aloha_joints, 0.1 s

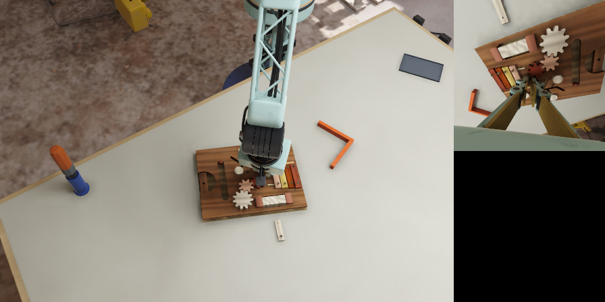R joints 42 69 80 3 51 6, 628 -515 57, -22 25 -94, -77 -64 1, 8. Torso joints 295. Base. Camera 1098 -937 1103, -47 29 -83, 54 84 -1
[0.727, 1.202, 1.396, 0.045, 0.889, 0.110, 0.05, 0.295, 0.000, 0.000, 0.000]

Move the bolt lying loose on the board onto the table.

[0.727, 1.205, 1.395, 0.044, 0.886, 0.111, 0.05, 0.295, 0.000, 0.000, 0.000]
